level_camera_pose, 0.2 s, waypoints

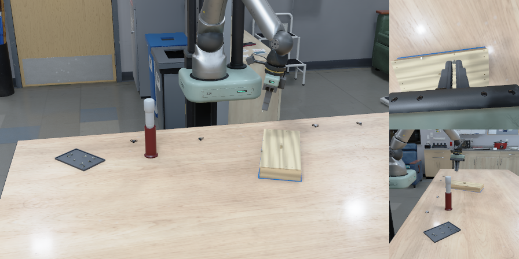R 242 602 1615, -17 98 4, 22 0 98, 6. Base. Camera 771, 0 39 92, 100 0 0
R561651654483598504522500598006 B500500500

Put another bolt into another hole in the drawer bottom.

R561661654483598503517500598000
